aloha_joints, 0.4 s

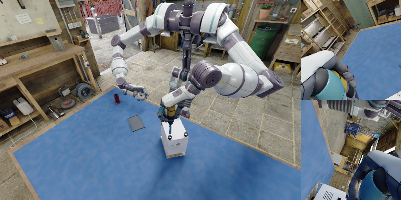R joints 46 62 -79 105 -19 48 -20, 462 -100 149, 52 83 -20, -84 54 5, 0, tips 25 50 133, 28 65 134, 9 55 81. L joints 51 52 -33 107 70 -74 -5, 675 260 356, 4 -2 -100, -75 66 -4, 25, tips 22 -34 153, 34 -76 154, 9 -83 154. Torso joints 566. Base. Camera 1087 481 843, -60 -49 -64, -60 80 -5
[0.891, 0.901, -0.569, 1.863, 1.228, -1.290, -0.089, 0.21, 0.022, -0.034, 0.153, 0.034, -0.076, 0.154, 0.009, -0.083, 0.154, 0.803, 1.080, -1.378, 1.838, -0.329, 0.831, -0.345, 0.00, 0.025, 0.050, 0.133, 0.028, 0.065, 0.134, 0.009, 0.055, 0.081, 0.566, 0.000, 0.000, 0.000]

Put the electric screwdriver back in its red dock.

[0.892, 0.902, -0.568, 1.865, 1.228, -1.291, -0.087, 0.08, 0.022, -0.062, 0.144, 0.031, -0.069, 0.152, 0.008, -0.062, 0.145, 0.802, 1.080, -1.377, 1.838, -0.329, 0.830, -0.347, 0.00, 0.025, 0.052, 0.132, 0.028, 0.064, 0.134, 0.009, 0.055, 0.081, 0.566, 0.000, 0.000, 0.000]
